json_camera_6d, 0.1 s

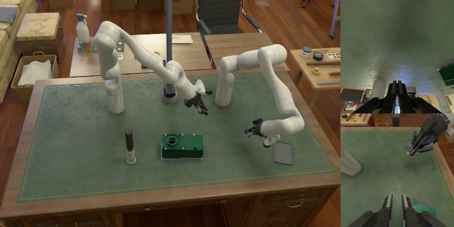R 175 -17 1606, 55 54 64, 12 71 -70, 19. L 409 91 1644, -38 13 92, -84 37 -40, 4. Camera 1349, 2 -70 -71
{"right": {"position": [0.175, -0.017, 1.606], "rotation": [0.829, -0.457, -0.323, 0.117, 0.706, -0.699], "gripper": 0.019}, "left": {"position": [0.409, 0.091, 1.644], "rotation": [0.395, 0.918, 0.034, -0.838, 0.375, -0.396], "gripper": 0.004}}

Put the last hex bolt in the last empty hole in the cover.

{"right": {"position": [0.175, -0.017, 1.606], "rotation": [0.829, -0.457, -0.323, 0.117, 0.706, -0.699], "gripper": 0.019}, "left": {"position": [0.390, 0.082, 1.646], "rotation": [0.447, 0.881, 0.156, -0.743, 0.463, -0.484], "gripper": 0.000}}
